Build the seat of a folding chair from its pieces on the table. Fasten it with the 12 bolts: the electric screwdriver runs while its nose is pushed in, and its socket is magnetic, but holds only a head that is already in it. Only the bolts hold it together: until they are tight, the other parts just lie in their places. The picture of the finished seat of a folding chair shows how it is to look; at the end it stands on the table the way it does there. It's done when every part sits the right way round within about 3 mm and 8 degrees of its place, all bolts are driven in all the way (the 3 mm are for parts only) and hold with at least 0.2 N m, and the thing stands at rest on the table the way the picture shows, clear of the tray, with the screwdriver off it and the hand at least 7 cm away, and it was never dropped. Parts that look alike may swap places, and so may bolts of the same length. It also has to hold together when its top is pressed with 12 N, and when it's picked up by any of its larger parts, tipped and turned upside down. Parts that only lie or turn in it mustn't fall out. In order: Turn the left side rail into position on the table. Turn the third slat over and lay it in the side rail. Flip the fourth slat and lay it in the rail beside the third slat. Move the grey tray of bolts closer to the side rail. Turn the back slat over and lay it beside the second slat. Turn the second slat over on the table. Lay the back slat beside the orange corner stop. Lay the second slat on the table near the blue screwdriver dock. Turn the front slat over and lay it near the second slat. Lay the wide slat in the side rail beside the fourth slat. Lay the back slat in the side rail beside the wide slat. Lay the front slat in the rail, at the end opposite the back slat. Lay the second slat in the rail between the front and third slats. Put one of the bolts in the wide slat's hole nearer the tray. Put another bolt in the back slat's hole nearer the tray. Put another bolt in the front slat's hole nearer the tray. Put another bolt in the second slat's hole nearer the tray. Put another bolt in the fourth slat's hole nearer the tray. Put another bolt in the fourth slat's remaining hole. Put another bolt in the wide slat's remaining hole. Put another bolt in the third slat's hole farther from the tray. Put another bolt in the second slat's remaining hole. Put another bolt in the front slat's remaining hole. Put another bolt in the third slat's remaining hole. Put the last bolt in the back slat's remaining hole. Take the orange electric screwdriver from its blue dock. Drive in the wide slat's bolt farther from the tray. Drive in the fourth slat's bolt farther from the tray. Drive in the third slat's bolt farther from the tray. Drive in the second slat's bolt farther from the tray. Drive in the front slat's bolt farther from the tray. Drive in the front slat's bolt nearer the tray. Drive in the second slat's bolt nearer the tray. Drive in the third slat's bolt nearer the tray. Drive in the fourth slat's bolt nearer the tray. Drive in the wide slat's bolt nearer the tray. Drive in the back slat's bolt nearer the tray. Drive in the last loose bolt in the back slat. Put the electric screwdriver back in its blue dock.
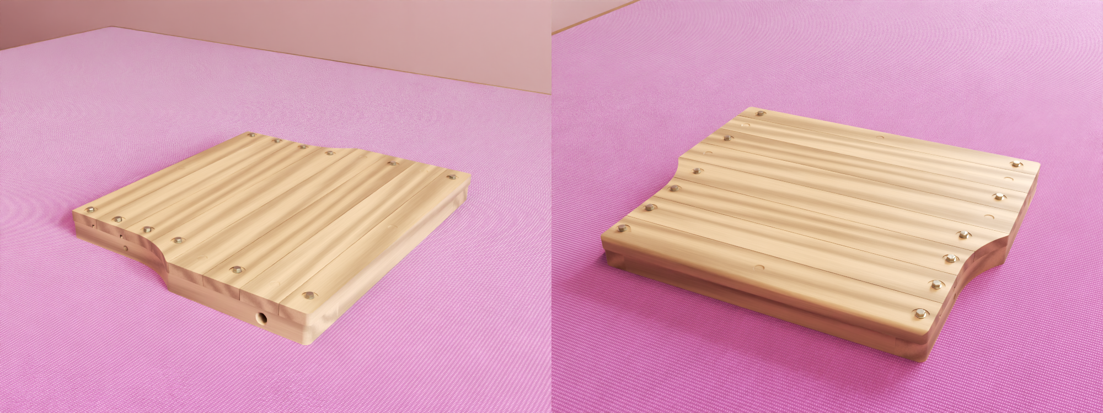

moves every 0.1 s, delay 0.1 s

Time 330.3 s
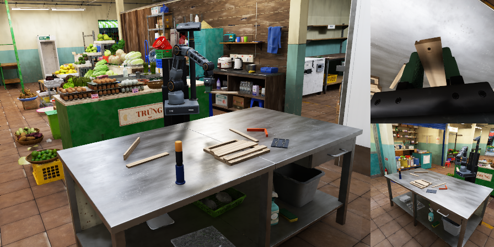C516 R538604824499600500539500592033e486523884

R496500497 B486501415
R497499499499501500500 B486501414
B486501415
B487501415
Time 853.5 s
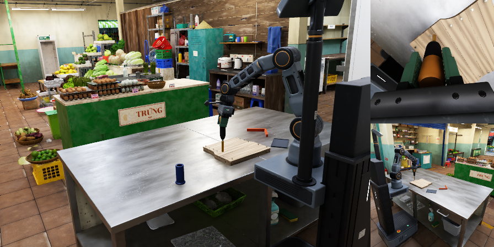C516 R542614629479598497486500599032e608525580

R493501527
R496502517
R498501506
hold
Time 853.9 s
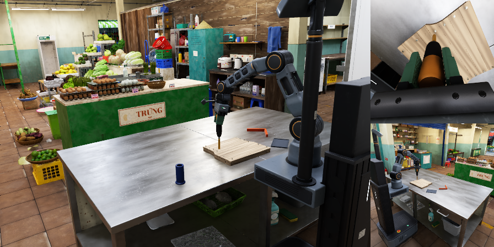C516 R539614640480598497486500599032e603529587

R500498500
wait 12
R500499500
R496499500
R492500501
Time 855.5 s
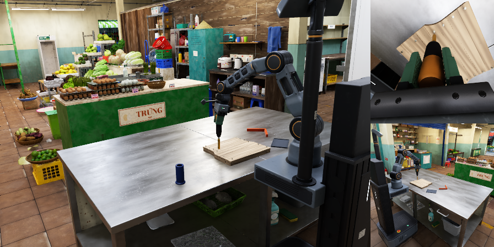C516 R539614640479598497486500599032e603529587

R493501501
R497502500
R499503500
R499505500
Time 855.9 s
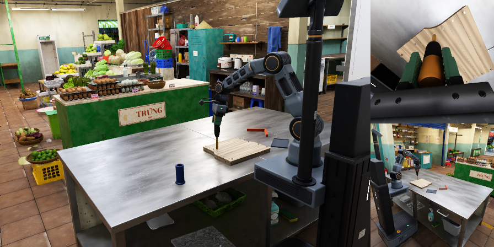C516 R537615641479598497486500599032e601530588

R500505500
R500503499
R500504499
R500505499
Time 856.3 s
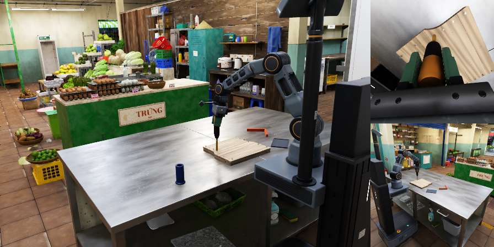C516 R536617640479598497486500599032e601530589

R501505499
R500506499
R500507499
R499507499
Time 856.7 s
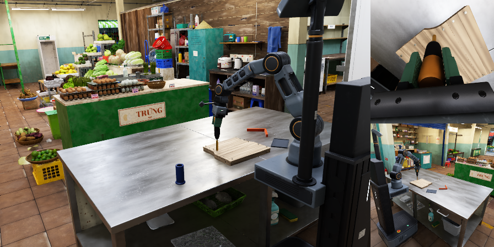C516 R537618640480598497486500599032e601530589

hold
R499507502
hold
hold
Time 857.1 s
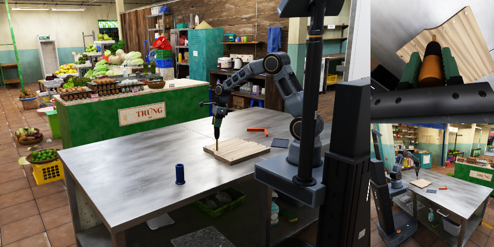C516 R536618640479598497486500599032e600530589

R500505500
hold
hold
R500505500
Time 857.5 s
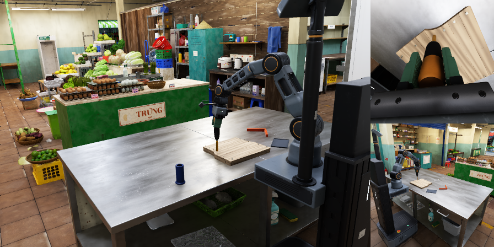C516 R536618640480598497486500599032e600531589

hold
hold
hold
hold
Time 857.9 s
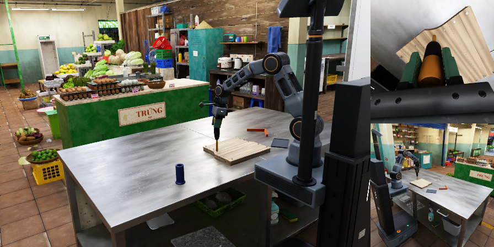C516 R536618640480598497486500599032e600531589

hold
hold
hold
hold
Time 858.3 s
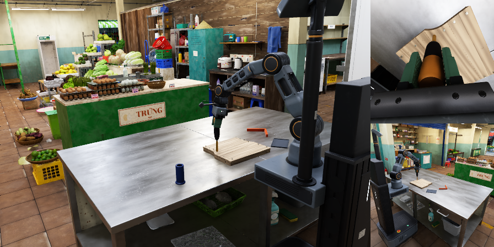C516 R536619640480598497486500599032e600531589

R500505500
hold
R500506500
hold
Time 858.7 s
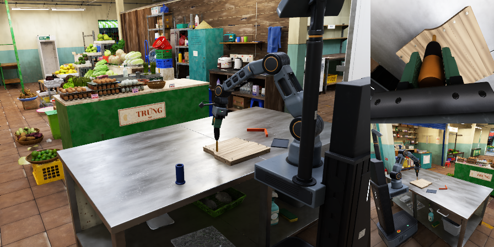C516 R536619640479598497486500599032e600531589

hold
hold
hold
hold
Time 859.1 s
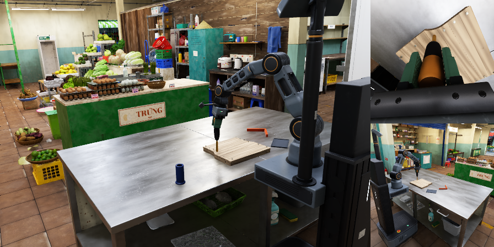C516 R536619640479598497486500599032e600531589

hold
hold
hold
hold
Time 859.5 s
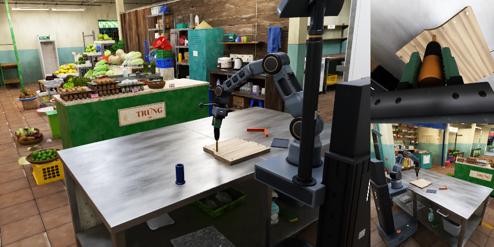C516 R536619640479598497486500599032e600531589

hold
hold
hold
R500505500
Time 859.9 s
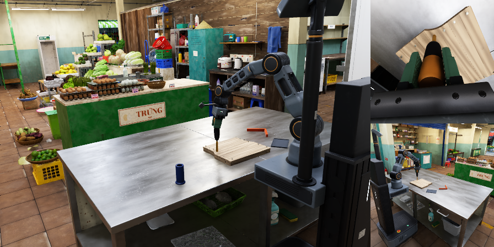C516 R536619640479598497486500599032e600531589

hold
hold
R500505500
hold
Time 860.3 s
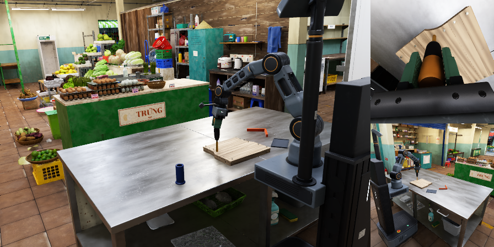C516 R536619640479598497486500599032e600531589

hold
hold
hold
hold
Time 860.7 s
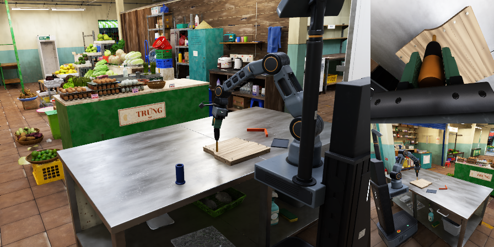C516 R536619640479598497486500599032e600531589

hold
hold
R499505500
hold
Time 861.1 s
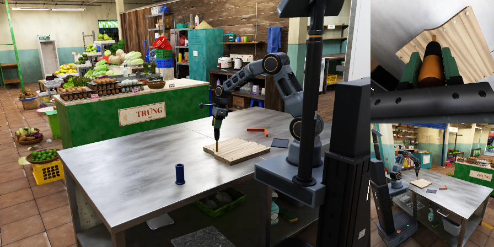C516 R536619640480598497486500599032e600531589

hold
R500505501500500500500
hold
hold
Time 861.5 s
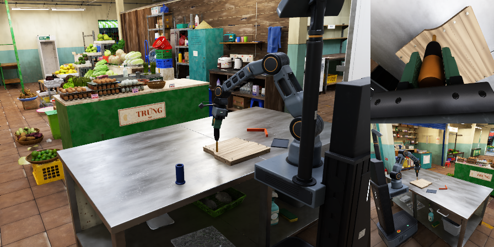C516 R536620640480598497486500599032e600531590

R501505500
hold
hold
R500505500
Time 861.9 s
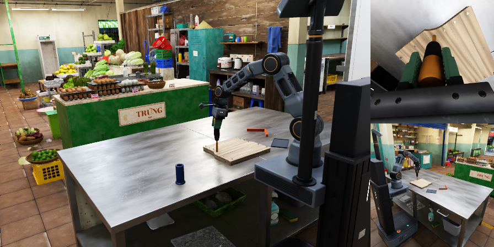C516 R536620640480598497486500599032e600531590

hold
hold
hold
hold
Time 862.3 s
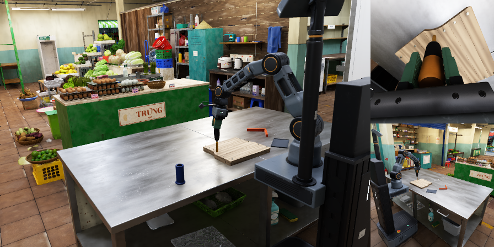C516 R536620640480598497485500599032e600531590

hold
hold
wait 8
R500503500
R500495500
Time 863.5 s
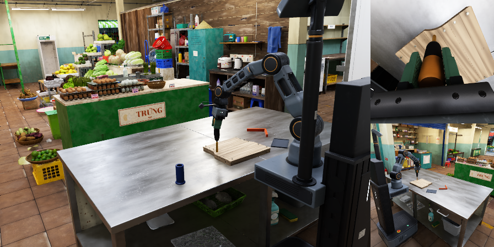C516 R536620640480598497486500599032e600531590

R499486502
R498484511
R497485518
R496494518
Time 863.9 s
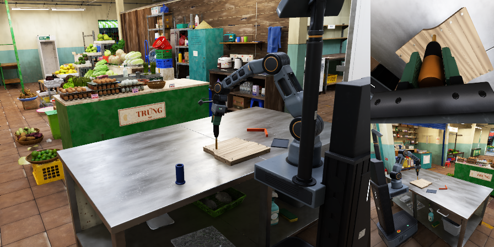C516 R536614643480598497486500599032e600531589

R497499513
R499500507
hold
hold
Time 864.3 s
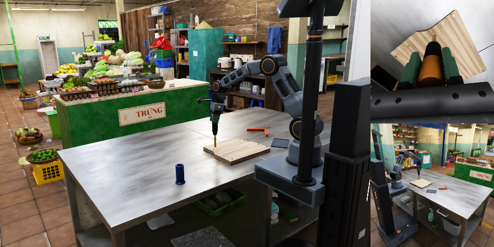C516 R534614648480598497486500599032e599533593

hold
hold
hold
hold
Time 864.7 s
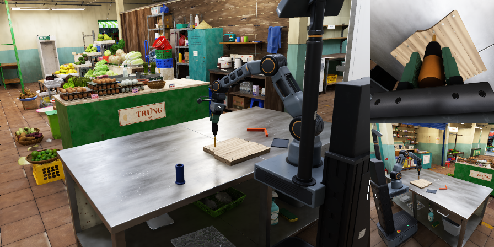C516 R534614648480598497486500599032e599533593

hold
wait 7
R497500500
R493500499
R492501499
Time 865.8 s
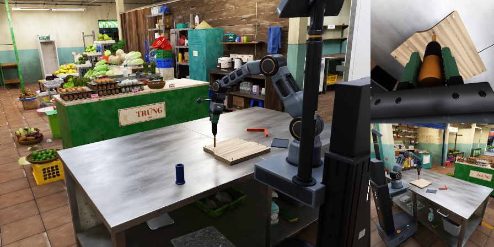C516 R533614647480598497486500599032e598533593

R496502500
R499503501
R500504501
R500504500
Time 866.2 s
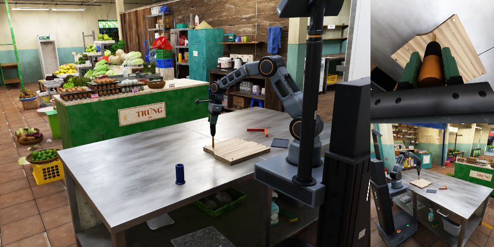C516 R532616647480598497486500599032e597534593

R500504500
R499503499
R499504499
R498506500
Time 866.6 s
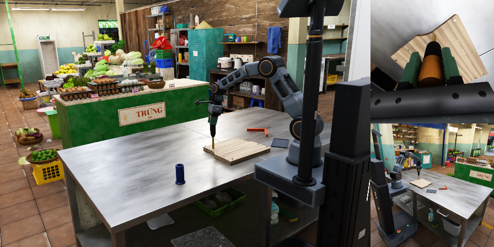C516 R531617647480598496486501599032e596534594

R498506500
R498506500
R499507500
R499507500
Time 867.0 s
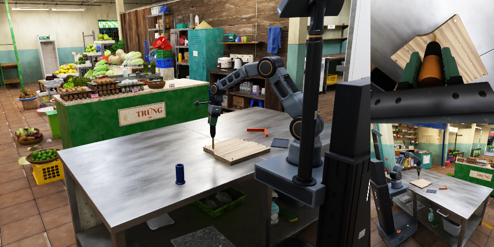C516 R531618647481598497486501599032e596535594

hold
R499508500
hold
hold
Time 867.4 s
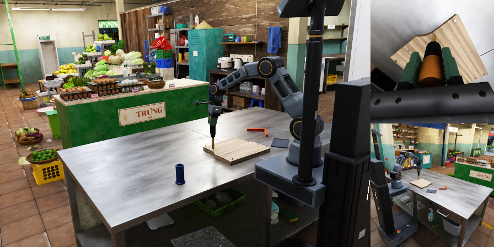C516 R531618647481598497486500599032e596535594

hold
hold
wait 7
R499503500
R498497500
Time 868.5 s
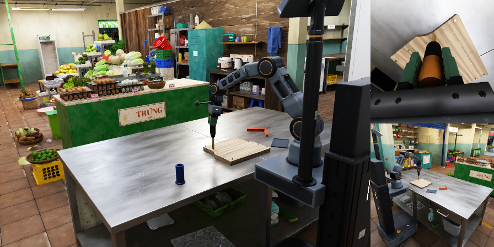C516 R531618647481598497486500599032e596535594

R498492500
R499492500
R500493500
hold
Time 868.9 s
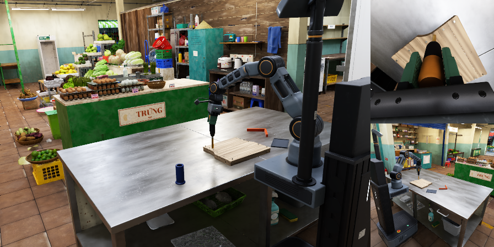C516 R531615647480598497486500599032e597534593

R500498500
hold
hold
hold
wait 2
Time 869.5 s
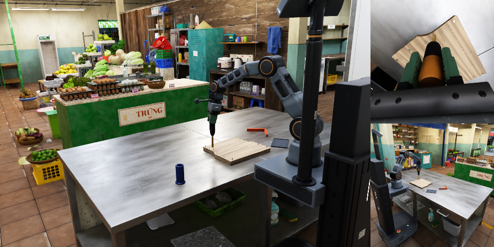C516 R531614647480598497486500599032e597534593

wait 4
R501499500
R504499500
R507499501
R507499501
R506499501
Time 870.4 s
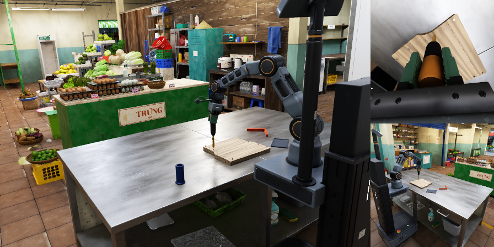C516 R532614647480598497486500599032e598533593

R504499500
hold
hold
hold
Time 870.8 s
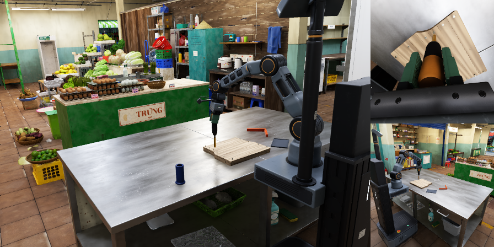C516 R534614647480598497486500599032e598533593

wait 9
R499499500
R496500500
R494500500
R495501500
R498502500
